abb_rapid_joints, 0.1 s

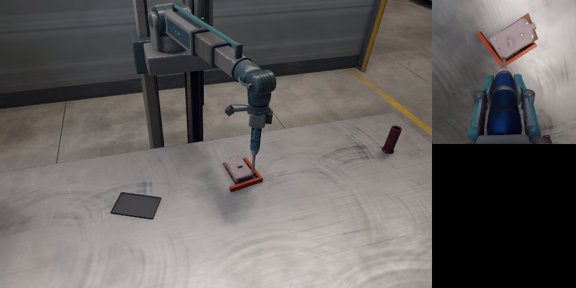R joints -14 90 116 116 0 -90 -54, 717 168 176, -1 1 -100, -93 38 1, 33. Torso joints 670. Base. Camera 1572 -205 888, -76 21 -62, 26 97 1
MoveAbsJ [-14.2,90.2,115.7,115.5,0.2,-90.3,-53.6], vmax, fine, tool0;
g_MoveTo 32.8;
Set_torso [670.0];
Set_base [0.0,0.0,0.0];

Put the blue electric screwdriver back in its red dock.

MoveAbsJ [-14.2,89.5,116.4,116.2,0.0,-89.7,-53.7], vmax, fine, tool0;
g_MoveTo 0.4;
Set_base [0.0,0.1,0.0];
